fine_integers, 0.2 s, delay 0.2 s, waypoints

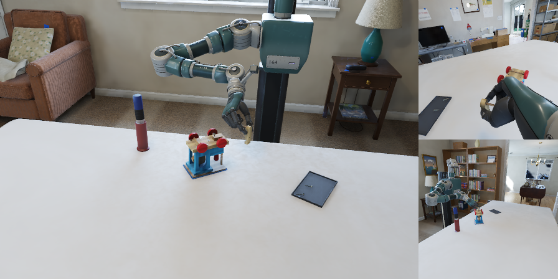R 497 -104 118, 44 55 -70, 82 -58 6, 7, tips 15 30 124, 16 60 126, 7 45 63, -10 43 56, -22 42 51. Base. Camera 1489 -93 662, -85 -12 -51, -15 99 1
49651,-10375,11838,-23376,-12492,-10140,718,1518,3048,12374,1554,6001,12562,679,4529,6304,-971,4293,5593,-2154,4163,5098,0,0,0

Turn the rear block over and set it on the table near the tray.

49425,-9985,6610,-23388,-12532,-10098,0,1623,4198,12122,1784,4898,12173,675,4537,6306,-982,4318,5574,-2087,4077,5167,-6,25,0
